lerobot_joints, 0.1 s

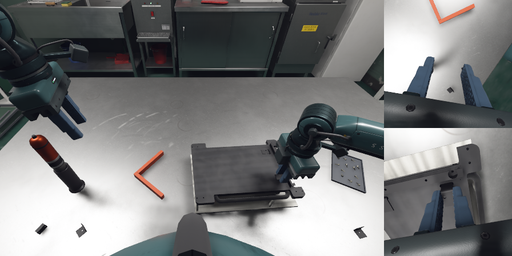R joints 67 61 -82 114 -105 84 140, 400 -260 856, 1 0 -100, -100 -6 -1, 16. L joints 114 65 -102 116 -72 86 -24, 402 249 1049, 5 -17 -99, -97 -26 0, 40. Torso joints 390. Base. Head 0 44. Camera 112 0 1322, 72 0 -69, 0 -100 0
{"right_j1.pos": 67.3, "right_j2.pos": 60.6, "right_j3.pos": -82.1, "right_j4.pos": 114.4, "right_j5.pos": -105.0, "right_j6.pos": 83.5, "right_j7.pos": 140.4, "right_grip.pos": 15, "left_j1.pos": 114.2, "left_j2.pos": 65.0, "left_j3.pos": -101.6, "left_j4.pos": 115.7, "left_j5.pos": -72.2, "left_j6.pos": 85.9, "left_j7.pos": -24.4, "left_grip.pos": 36, "t1.pos": 390.5, "forward.pos": 0.0, "left.pos": 0.0, "turn_left.pos": 0.0, "pan.pos": 0.1, "tilt.pos": 43.9}

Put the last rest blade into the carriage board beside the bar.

{"right_j1.pos": 66.1, "right_j2.pos": 60.5, "right_j3.pos": -82.6, "right_j4.pos": 113.7, "right_j5.pos": -105.9, "right_j6.pos": 82.3, "right_j7.pos": 140.1, "right_grip.pos": 0, "left_j1.pos": 114.2, "left_j2.pos": 64.9, "left_j3.pos": -101.6, "left_j4.pos": 115.7, "left_j5.pos": -72.2, "left_j6.pos": 85.9, "left_j7.pos": -24.4, "left_grip.pos": 36, "t1.pos": 390.5, "forward.pos": -0.1, "left.pos": -0.2, "turn_left.pos": 0.0, "pan.pos": 0.1, "tilt.pos": 43.9}
